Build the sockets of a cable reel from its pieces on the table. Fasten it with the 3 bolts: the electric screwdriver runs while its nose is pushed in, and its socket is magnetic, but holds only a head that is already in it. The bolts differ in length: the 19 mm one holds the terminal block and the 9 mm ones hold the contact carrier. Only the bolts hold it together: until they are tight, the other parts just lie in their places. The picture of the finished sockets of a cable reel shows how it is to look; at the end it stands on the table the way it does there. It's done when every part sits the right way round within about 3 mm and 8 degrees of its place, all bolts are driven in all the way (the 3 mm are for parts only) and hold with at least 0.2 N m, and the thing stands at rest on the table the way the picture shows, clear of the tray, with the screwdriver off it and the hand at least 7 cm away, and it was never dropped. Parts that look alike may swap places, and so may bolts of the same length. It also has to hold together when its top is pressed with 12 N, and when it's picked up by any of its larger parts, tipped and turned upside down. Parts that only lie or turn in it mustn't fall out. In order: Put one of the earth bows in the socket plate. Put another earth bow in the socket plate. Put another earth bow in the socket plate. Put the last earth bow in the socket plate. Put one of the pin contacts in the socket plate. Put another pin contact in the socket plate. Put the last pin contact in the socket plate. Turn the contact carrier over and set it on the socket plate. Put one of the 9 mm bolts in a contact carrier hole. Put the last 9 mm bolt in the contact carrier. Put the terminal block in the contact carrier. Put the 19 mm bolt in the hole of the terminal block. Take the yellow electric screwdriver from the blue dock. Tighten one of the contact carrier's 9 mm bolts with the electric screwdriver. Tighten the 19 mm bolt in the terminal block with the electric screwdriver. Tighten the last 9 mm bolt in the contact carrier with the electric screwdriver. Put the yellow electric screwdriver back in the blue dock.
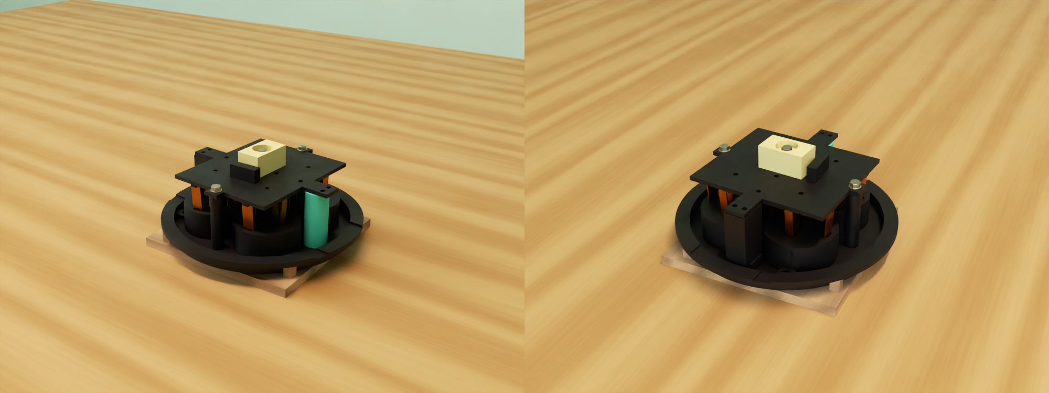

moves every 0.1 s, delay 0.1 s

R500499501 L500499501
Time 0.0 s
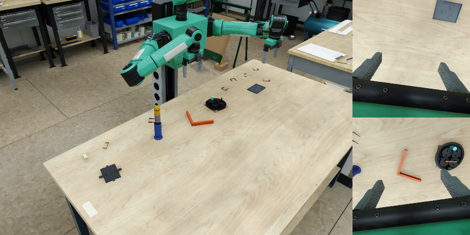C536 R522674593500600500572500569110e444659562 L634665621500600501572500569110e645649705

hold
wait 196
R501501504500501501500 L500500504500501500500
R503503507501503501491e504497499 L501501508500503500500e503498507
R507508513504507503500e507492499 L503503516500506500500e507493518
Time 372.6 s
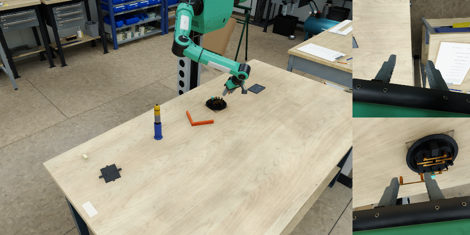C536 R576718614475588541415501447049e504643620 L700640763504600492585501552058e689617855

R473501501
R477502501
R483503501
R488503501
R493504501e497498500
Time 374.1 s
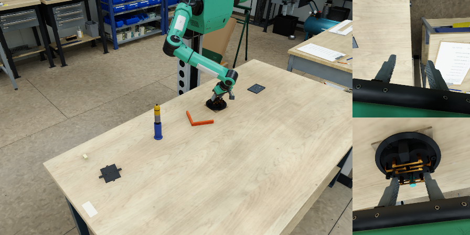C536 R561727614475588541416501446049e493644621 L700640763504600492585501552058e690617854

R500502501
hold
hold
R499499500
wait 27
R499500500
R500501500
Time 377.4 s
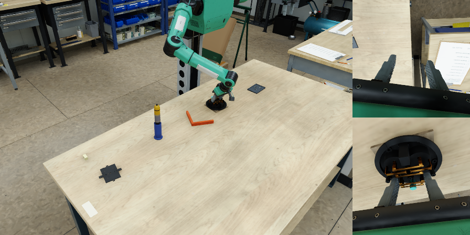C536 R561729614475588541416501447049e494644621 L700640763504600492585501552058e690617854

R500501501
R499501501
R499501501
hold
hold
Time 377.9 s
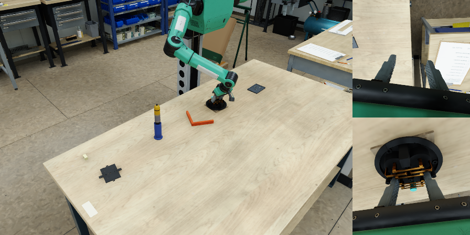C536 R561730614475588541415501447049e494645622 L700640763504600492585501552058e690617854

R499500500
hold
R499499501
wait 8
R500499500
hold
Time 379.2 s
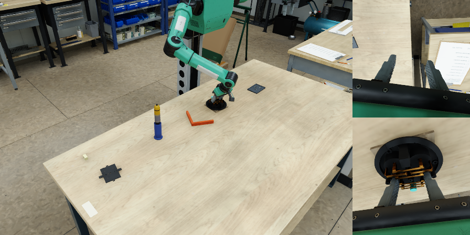C536 R561730614475588541416501447049e494645622 L700640763504600492585501552058e690617854

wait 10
R499499501
hold
hold
hold
hold
hold
hold
hold
R499499501500500499514
R499499501500500499505
R499499500500500500500
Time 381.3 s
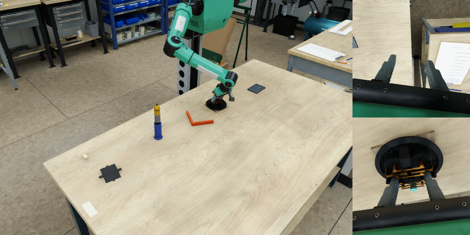C536 R562730614476588541416502447055e494645622 L700640763504600492585501552058e690617854

hold
hold
R500498501
R499496501
R499493500
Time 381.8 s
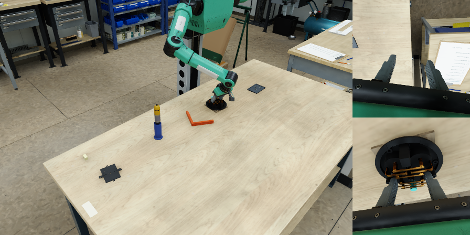C536 R562729614476588541416501446054e494645622 L700640763504600492585501552058e690617854

R499490499
R501486497497500498500
R502483495494500496500
R505480493490500494500
R506478491487500493500
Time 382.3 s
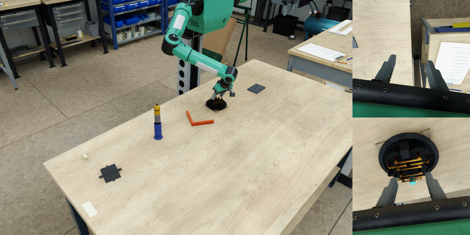C536 R562723612479591535416501446054e491642621 L700640763504600492585501552058e690617854

R507476489486500492500
R507477489487501492500
R505482492490500494500
R504487494493500496500
R502493497496500498500
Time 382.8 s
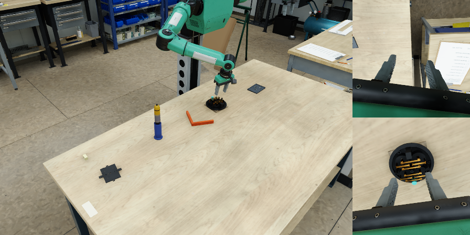C536 R566712607491599514416500446054e483635622 L700640763504600492585501552058e690617854

hold
hold
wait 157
R499496500
R499491500
R499482500
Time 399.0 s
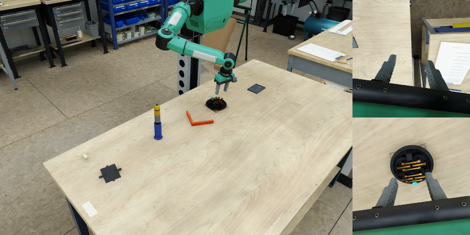C536 R566711606492599512416500446054e483635622 L700640763504600492585501552058e690617854

R499472501
R498464501
R498461501
R498460500
R499460501
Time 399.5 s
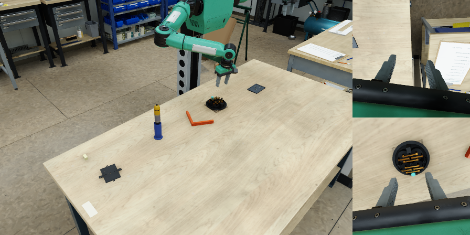C536 R566696606492599512415500447054e480630622 L700640763504600492585501552058e690617854

R500461501
R500463500e501487498
R499469500
R499479501
R499488501
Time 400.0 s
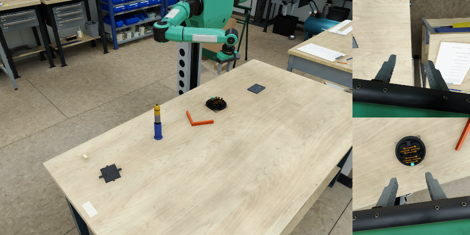C536 R566677606492599512415500447054e479624622 L700640763504600492585501552058e690617854

hold
hold
hold
R499499501
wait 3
B500499500
B500494500
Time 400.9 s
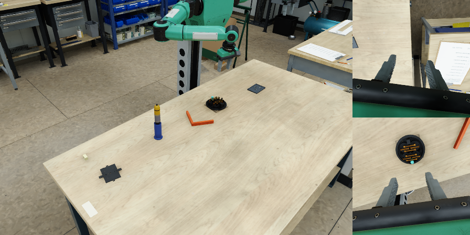C536 R566674606492599512415500447054e479623622 L700640763504600492585501552058e690617854

B500488500
B500481500
B500474500
B500468500
B500462500
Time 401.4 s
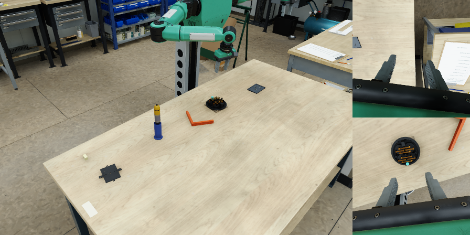C536 R561674601492599512415500447054e474623616 L695640758504600492585501552058e684617849

B500456500
B500451501
B500446501
B500441500
B500437500
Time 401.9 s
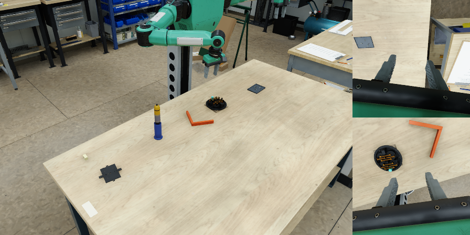C536 R544674585492599512416500446054e457623600 L677640742504600492585501552058e667617833

B500435500
B500431500
B500428500
B500427501
B500425501
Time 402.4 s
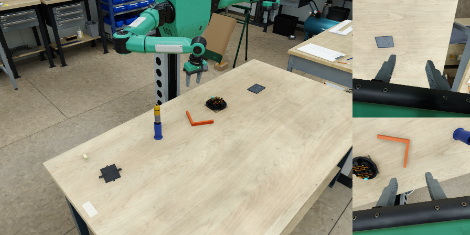C536 R518674561492599512416500446054e431623576 L651640717504600492585501552058e641617809

B500425500
B500426500
B500425500
B499427500
B499429500
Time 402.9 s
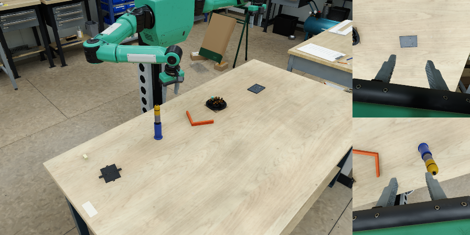C536 R489674533492599512416500446054e402623548 L622640690504600492585501552058e612617782

B500431500
B500435501
B500439500
B500441500
B500447500
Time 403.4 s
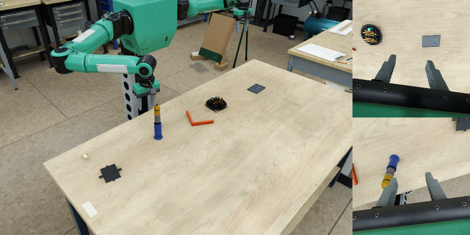C536 R463674508492599512416500446054e376623523 L596640665504600492585500552058e586617757

B500452501
B500457500
B500462500
B500469500
B500475500
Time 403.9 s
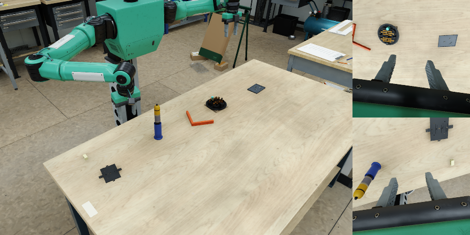C536 R445674491492599512416500446054e359623506 L578640648504600492585500552058e568617740

B500482500
B500488500
hold
hold
hold
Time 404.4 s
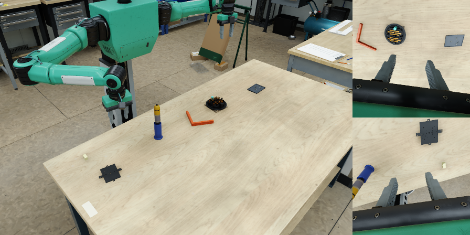C536 R438674485492599512416500446054e352623500 L571640642504600492585500552058e561617734

hold
hold
hold
hold
hold
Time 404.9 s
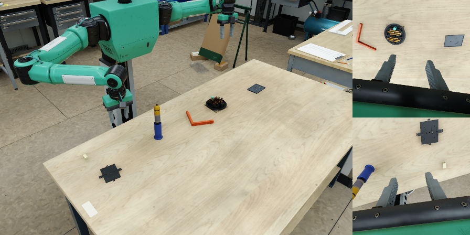C536 R439674486492599512416500446054e352623501 L572640643504600492585501552058e561617734

hold
hold
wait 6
R499499501500500500505
R496499499
R492500496
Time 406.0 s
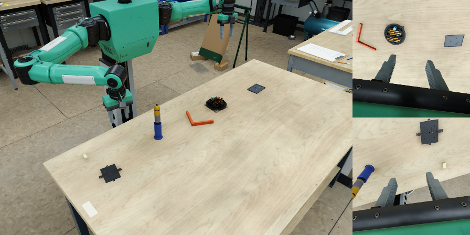C536 R439674486492599512416500446059e352623501 L572640643504600492585501552058e561617734

R484500491500501500500
R478499487500501500506
R473501483
R472505481499501499504
R477513484
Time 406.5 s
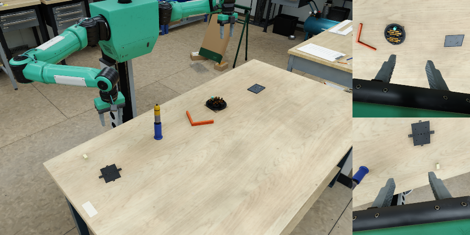C536 R430674480492599512415500447065e346623503 L572640643504600492585501552058e561617734

R484520489
R491526494
R496530497500501500504
R498531500
R497531500
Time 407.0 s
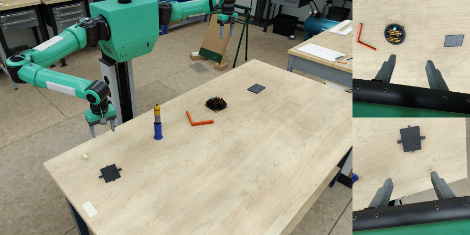C536 R423686474493599512415500448073e342625505 L572640643504600492585501552058e561617734

R497530500
R498529500499501499505
R499530501
R499530501
R499530500e507506498
